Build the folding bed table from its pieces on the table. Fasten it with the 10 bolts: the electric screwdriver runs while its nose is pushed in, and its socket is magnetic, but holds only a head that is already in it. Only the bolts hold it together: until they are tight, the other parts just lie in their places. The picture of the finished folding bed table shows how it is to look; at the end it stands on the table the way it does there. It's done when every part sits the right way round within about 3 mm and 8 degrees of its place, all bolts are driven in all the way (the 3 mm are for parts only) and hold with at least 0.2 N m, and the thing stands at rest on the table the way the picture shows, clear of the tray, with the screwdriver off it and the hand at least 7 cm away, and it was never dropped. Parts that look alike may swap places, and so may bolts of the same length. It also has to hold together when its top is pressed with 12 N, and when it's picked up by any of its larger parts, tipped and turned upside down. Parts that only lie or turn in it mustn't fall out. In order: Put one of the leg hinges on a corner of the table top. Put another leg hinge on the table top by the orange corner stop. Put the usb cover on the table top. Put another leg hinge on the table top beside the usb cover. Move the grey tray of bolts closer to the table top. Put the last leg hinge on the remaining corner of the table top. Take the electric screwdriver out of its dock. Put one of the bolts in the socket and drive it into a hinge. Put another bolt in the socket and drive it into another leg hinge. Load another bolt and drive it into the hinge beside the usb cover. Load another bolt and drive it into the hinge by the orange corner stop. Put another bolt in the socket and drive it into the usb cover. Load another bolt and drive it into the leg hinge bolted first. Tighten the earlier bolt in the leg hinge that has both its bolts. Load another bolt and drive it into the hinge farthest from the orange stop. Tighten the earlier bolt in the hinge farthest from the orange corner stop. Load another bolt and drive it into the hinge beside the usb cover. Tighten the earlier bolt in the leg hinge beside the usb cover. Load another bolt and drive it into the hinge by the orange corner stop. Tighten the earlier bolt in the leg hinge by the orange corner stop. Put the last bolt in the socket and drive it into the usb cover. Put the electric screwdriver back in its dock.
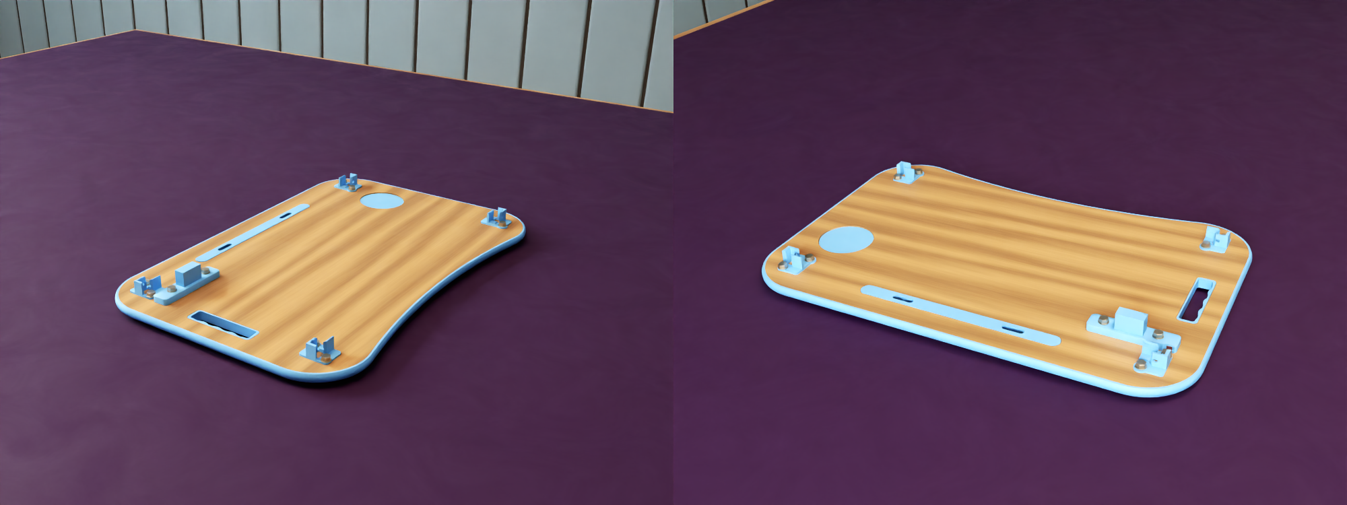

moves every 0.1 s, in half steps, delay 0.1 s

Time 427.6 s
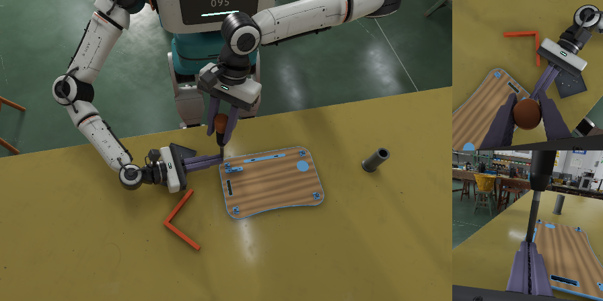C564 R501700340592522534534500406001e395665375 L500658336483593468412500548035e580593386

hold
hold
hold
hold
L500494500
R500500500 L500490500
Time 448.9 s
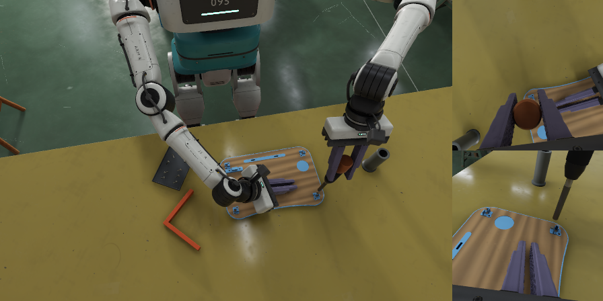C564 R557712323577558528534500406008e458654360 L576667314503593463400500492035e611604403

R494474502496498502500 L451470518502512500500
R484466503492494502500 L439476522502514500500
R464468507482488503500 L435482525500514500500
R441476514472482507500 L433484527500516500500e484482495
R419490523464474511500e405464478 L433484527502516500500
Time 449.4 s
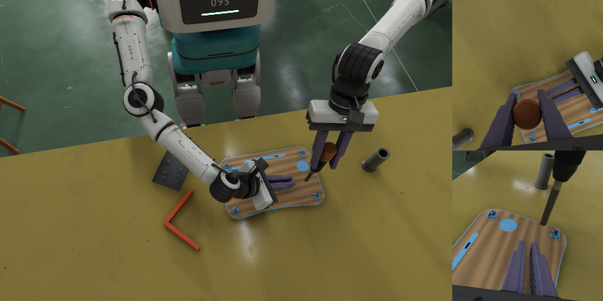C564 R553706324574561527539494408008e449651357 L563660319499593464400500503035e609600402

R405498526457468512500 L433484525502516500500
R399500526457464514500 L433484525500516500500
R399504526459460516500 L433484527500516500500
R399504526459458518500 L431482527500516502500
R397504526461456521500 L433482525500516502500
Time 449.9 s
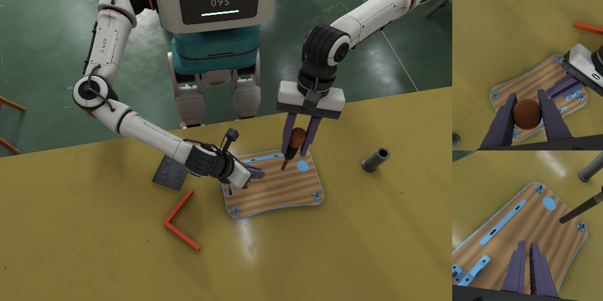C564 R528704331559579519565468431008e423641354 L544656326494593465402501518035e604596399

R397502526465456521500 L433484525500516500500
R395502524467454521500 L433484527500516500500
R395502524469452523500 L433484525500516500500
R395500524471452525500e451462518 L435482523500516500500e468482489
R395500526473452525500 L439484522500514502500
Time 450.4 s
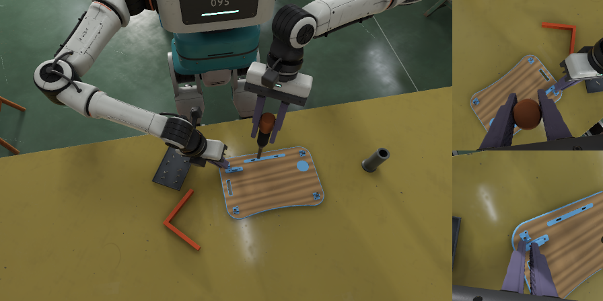C564 R500705338537592509591466476008e405632358 L526652333489593466406500533035e597593395

R395500526477450527500 L447486522500512502500
R397500524479450527500 L461490517500510500500
R399500522481452527500 L476494511
R413508519487460526500 L488496506500502500500
R431516513491468522500
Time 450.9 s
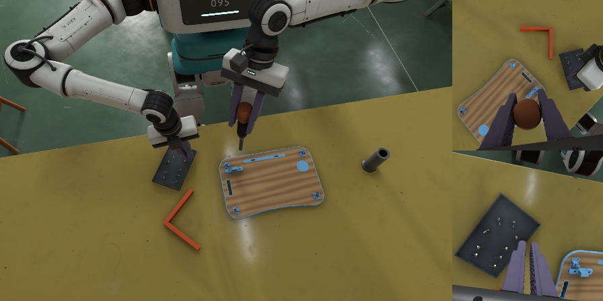C564 R472705345513599498596488525008e391625365 L513649338485593467409500542035e590590393

R458524506495480514500
R480528503498490506500
R492524502
R498516500
R500510498500500502500e506496496
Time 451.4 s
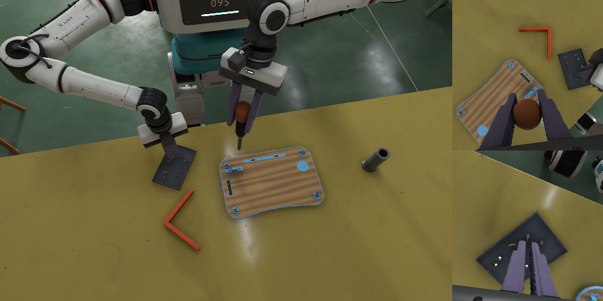C564 R462711347503600494591499541008e388626368 L513649338485593467410500543035e590590392

R500504500 Le502498502
hold
hold
L500500502500500500500
L500498500
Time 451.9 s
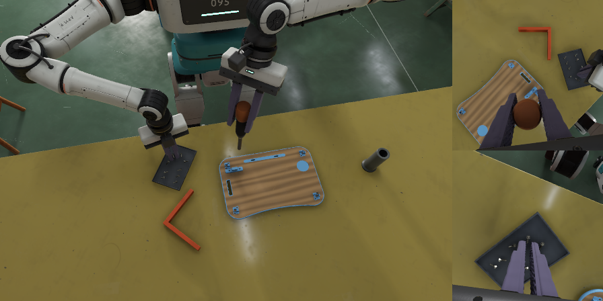C564 R462712347502600494591500541008e389625367 L513649338485593467409500543035e590589393

hold
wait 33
R500508500
R500516500
R500516500
R502512500
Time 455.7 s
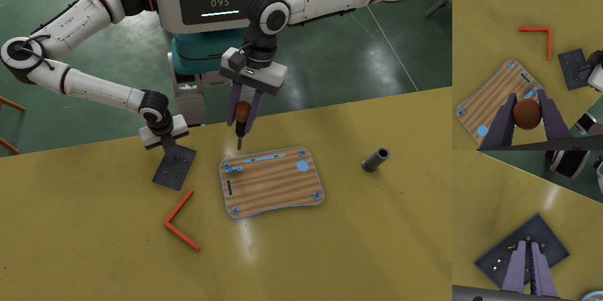C564 R462714347502600494591500541008e389626367 L513649338485593467409500543035e590589393

R500508500
hold
hold
R500500500500500500492
hold
hold
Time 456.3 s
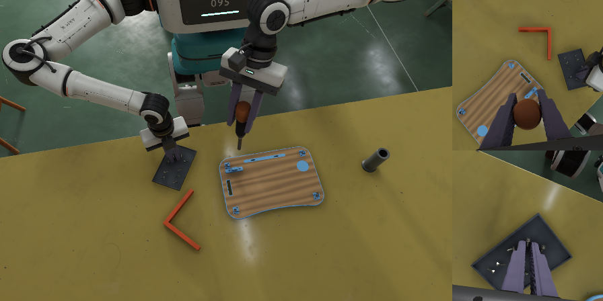C564 R462715347503600494591500541008e389627366 L513649338485593467409500543035e590589393

hold
hold
hold
hold
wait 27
R500494500
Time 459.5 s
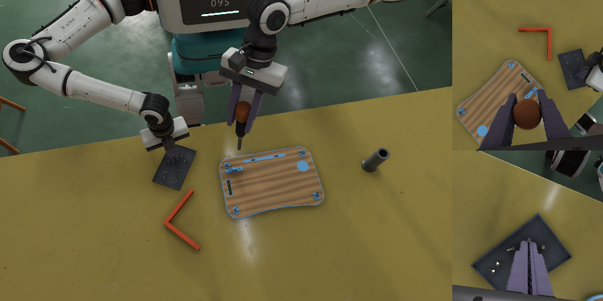C564 R462715347503600494591500541002e389627366 L513649338485593467409500543035e590589393

R500488500500500498500
R506480498502506494500
R512476498506516488500
R520478497513528478500
R528484493519538469500
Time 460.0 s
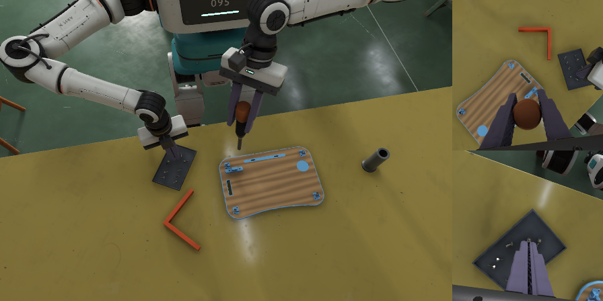C564 R464711346509600497594493533002e388626368 L513649338485593467410500543035e590589393

R536490491525548463500
R540490490532552459500 L496498500
R542490490538552459500 L486500497
R540490490542552462500 L472500497
R540490490545548466500 L456500494
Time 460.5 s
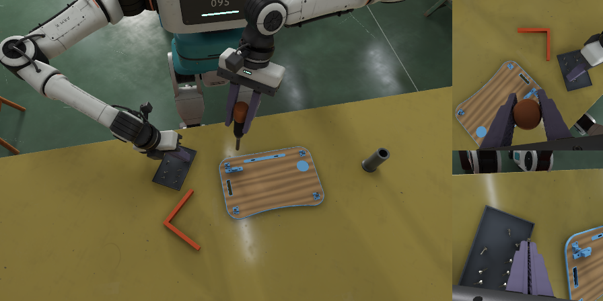C564 R474708343545588513589458481002e381631373 L511649338485593467409500542035e589589392

R538488489549546466500 L450498490
R540488490553542468500 L458498492
R538486489557538470500 L470498495
R538486489561534470500 L486498497
R536486489563530472500
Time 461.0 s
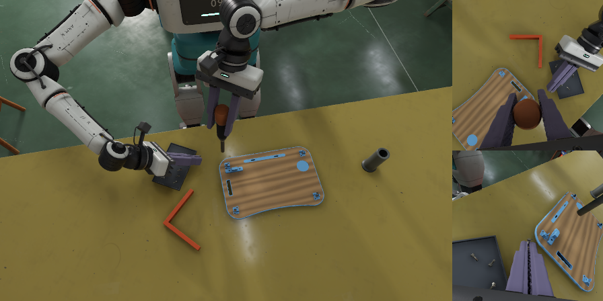C564 R484705340575560527557460428002e382641374 L500649336485593467409500542035e579589388

R536484491563526474500e533540485
R538484491559520478500
R538486497547514482500
R540490504535510487500
R538492507518506493500
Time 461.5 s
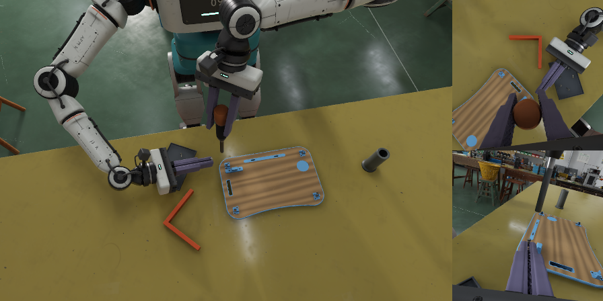C564 R494701338590526534536496407002e391652371 L500649336485593467409500543035e579588387

R534496509506502498500
R524498509502500500500
R516498507
hold
hold
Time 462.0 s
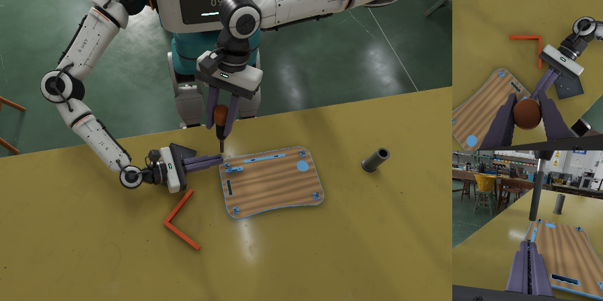C564 R501700340591522534535501406002e394655370 L500649336485593467409500543035e579588387

hold
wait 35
L498502502500506500500
L496512502500522500500
L496522502500536500500
L496524504500540500500
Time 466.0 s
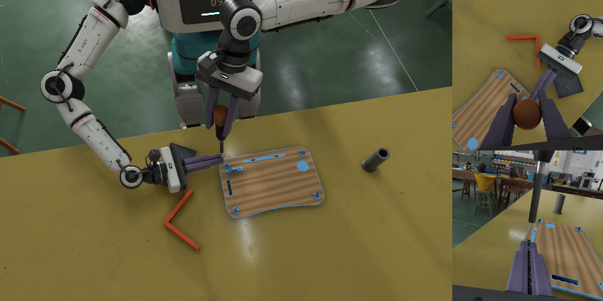C564 R501700340591522534534501406002e394655370 L500651336482593468413500549035e580590387

L496522506500536500500
L498518504500528500500e512518498
L498512502500520500500
L500508502500510500500
L500504502
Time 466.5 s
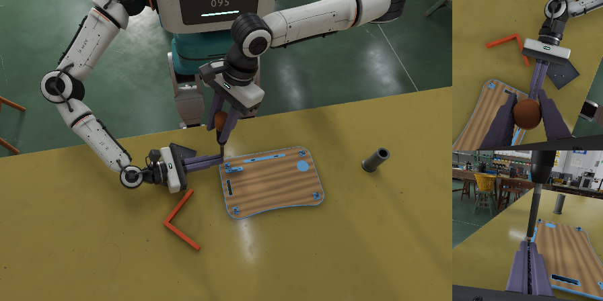C564 R501701340591522534534501406002e394655370 L499657337474593475431500573035e583597385

L500504500
L500502500
L500502500500496500500
L502500500500490500500
L502500498500480500500
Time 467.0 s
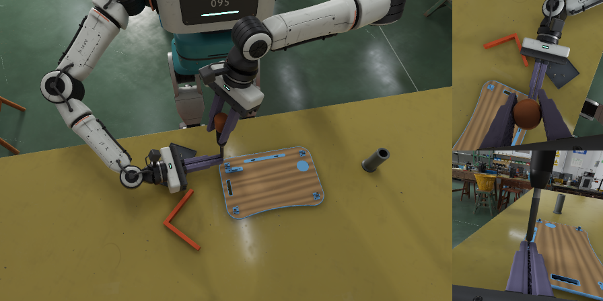C564 R501701340591523534534501406002e394655370 L499658337473593475431500573035e584597385

L504500498500470500500
L504500498500464500500
L504498498500462500500
L504498498500464500500
L504498498500464500500
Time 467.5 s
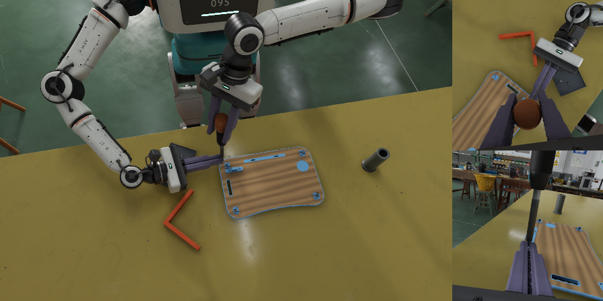C564 R501700340591522534535501406002e394655370 L500658336481593468414500551035e581593386

L504498498500462500500e476476503
L504498498500462500500
L504498498500464500500
L506498500500464500500
L506498500500462500500
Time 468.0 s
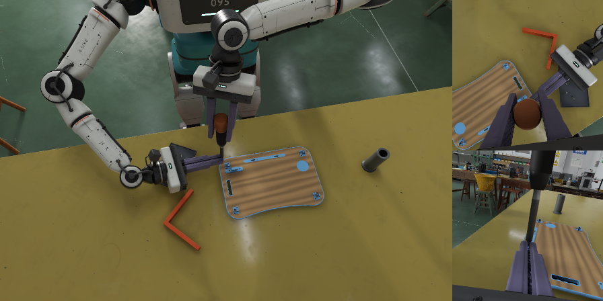C564 R501700340591522534535501406002e394655370 L501658336494593464402500518035e575588386

L506498500500462500500
L506498500500462500500
L506498502500464500500
L504498502500464500500
L504500502500462500500e470488503
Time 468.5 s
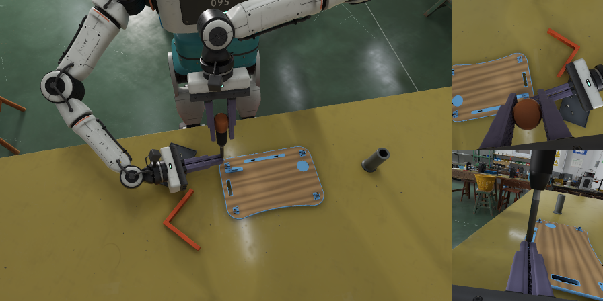C564 R501700340591522534535501406002e394655370 L503658336507593464402500482035e567585386

L504500502500462500500
R500498500 L504498502500474500500
L500498502500502500500
L498500500500524502500
L498500500500532500500
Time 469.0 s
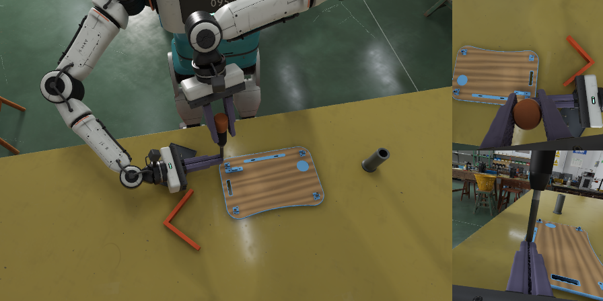C564 R501700340591522534534501406001e394655370 L504658336515593466408500461035e562584386

L496500498500532500500
L496500500502532500500
L496500500500528500500
hold
L498500500500504500500
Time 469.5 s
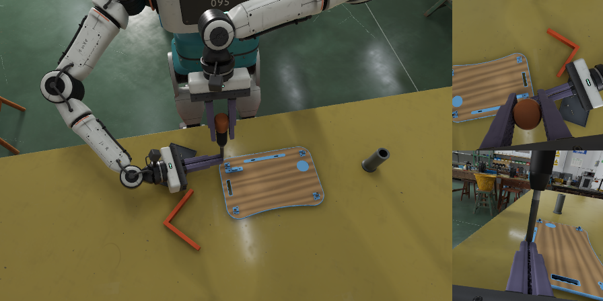C564 R501701340591523534534501406002e394655370 L503658336504593464401500489035e569586386

hold
hold
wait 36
R500500500500500500514
R500500500500500500508
hold
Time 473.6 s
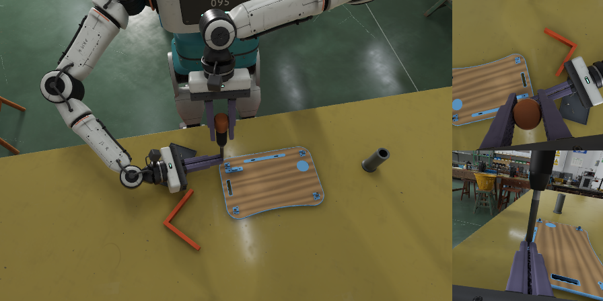C564 R501701340591523534535501406002e394655369 L503659336504593463400500490035e569586386

hold
hold
R500500500500500500497
hold
R500500500500500500506
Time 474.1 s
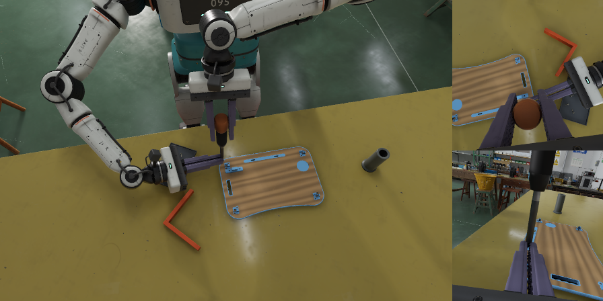C564 R501700340591523534535501406003e394655369 L503659336504593463400500490035e569586386

hold
hold
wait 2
L500496500
L500492500
R502502502 L500488500
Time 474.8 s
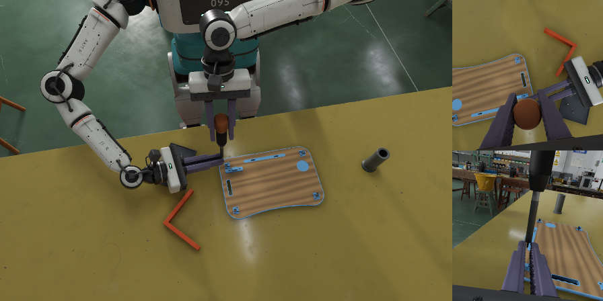C564 R501700340591523534535501406008e394655369 L502659336503593464400500490035e569586386

R508504502 L502484502
R518506503498500504500 L508480502500502500500
R534506503498500508500 L522480505502506500500
R550506508496500510500 L540486510502508500500e541492518
R566508511495500514500 L559496514500512500500
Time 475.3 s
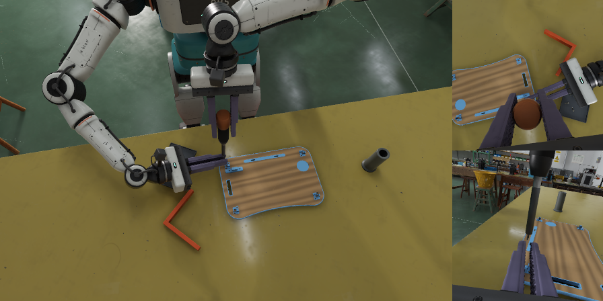C564 R505702340591526534535501406008e396655368 L505655336503593464400500492035e572585387

R576506509493500516500e541478468 L575502519500518500500
R580506509493500518500 L583506521502520498500
R580508509493500518500 L585506521502520498500
R578508511493500516500 L585506521502520500500
R578508511493502516500 L587508521502520500500e586528553
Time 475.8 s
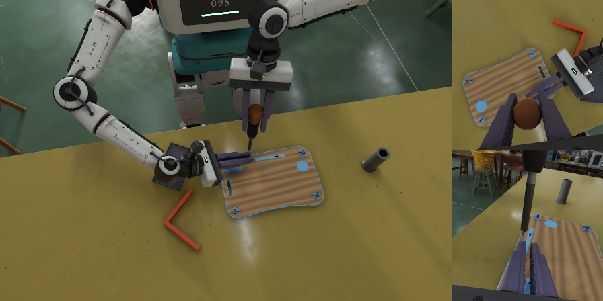C564 R525704343586540532535501406008e409650360 L525655341497593464400500509035e594588396

R578508509493502518500 L589508521502520500500
R576508509493500518500 L589506521500520498500
R568510509493500514500 L589506521500522498500
R558512508494502512500 L585506519500520500500e559538570
R540518506496502510500 L579510519500518500500
